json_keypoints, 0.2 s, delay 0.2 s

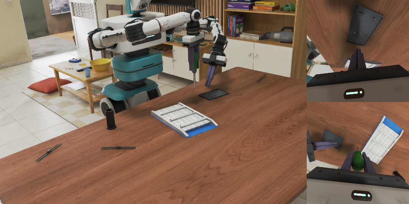R 420 70 219, 0 0 -100, 21 -98 0, 35. L 381 214 77, 11 -54 -83, 94 32 -8, 2. Base. Camera 1553 -1097 722, -73 57 -39, 64 77 -7
{"right": {"points": [420.5, 70.4, 339.4, 414.6, 97.1, 219.4, 426.0, 43.8, 219.4]}, "left": {"points": [367.5, 279.0, 176.8, 391.2, 217.7, 75.8, 370.8, 210.8, 77.5]}, "base": [0.0, 0.0, 0.000]}

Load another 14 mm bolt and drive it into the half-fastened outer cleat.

{"right": {"points": [420.4, 70.5, 340.2, 418.1, 80.2, 220.2, 422.3, 60.7, 220.2]}, "left": {"points": [368.5, 277.3, 171.2, 391.5, 205.6, 77.2, 377.4, 193.7, 84.9]}, "base": [-0.1, 0.0, 0.000]}
